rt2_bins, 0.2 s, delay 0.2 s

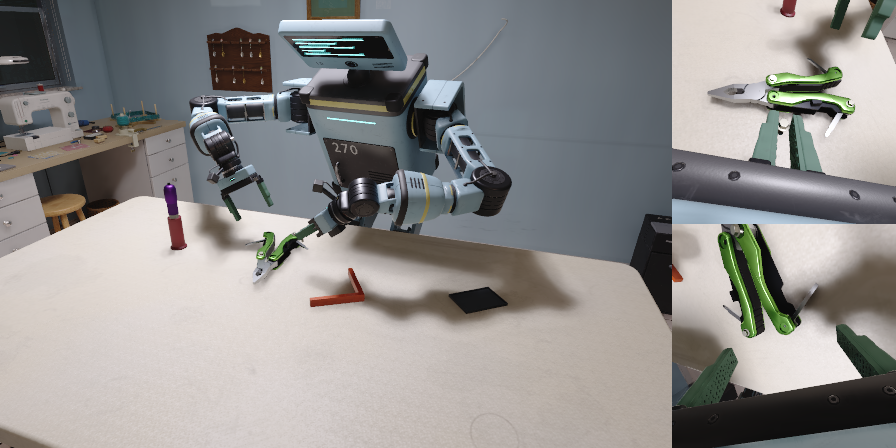R 453 -170 111, -7 46 -88, 28 -84 -46, 110. L 523 60 116, 9 -79 -60, -99 -11 0, 14. Base. Camera 1366 670 601, -78 -47 -40, -52 86 0

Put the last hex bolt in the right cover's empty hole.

0 128 128 128 128 128 128 0 134 109 116 116 128 129 254 128 128 128
